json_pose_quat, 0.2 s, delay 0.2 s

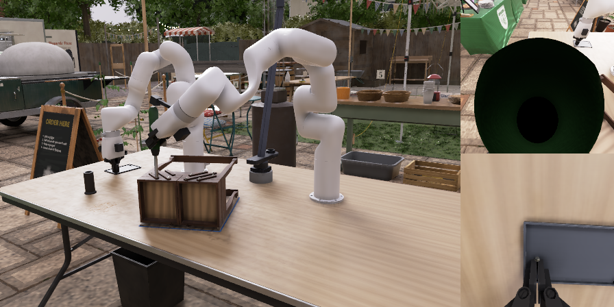R 265 -643 28, 0 3 -100, -100 2 0, 2. L 585 -2 284, 4 -78 -62, -100 -4 -1, 29. Camera 1466 958 544, -77 -59 -23, -60 80 -3
{"right": {"position": [0.265, -0.643, 0.028], "rotation": [0.009, -0.700, 0.714, 0.009], "gripper": 0.002}, "left": {"position": [0.585, -0.002, 0.284], "rotation": [0.300, 0.649, -0.623, 0.317], "gripper": 0.029}}

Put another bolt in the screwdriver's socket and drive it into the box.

{"right": {"position": [0.266, -0.640, 0.041], "rotation": [0.012, -0.703, 0.711, 0.013], "gripper": 0.000}, "left": {"position": [0.584, -0.002, 0.290], "rotation": [0.300, 0.650, -0.623, 0.314], "gripper": 0.000}}
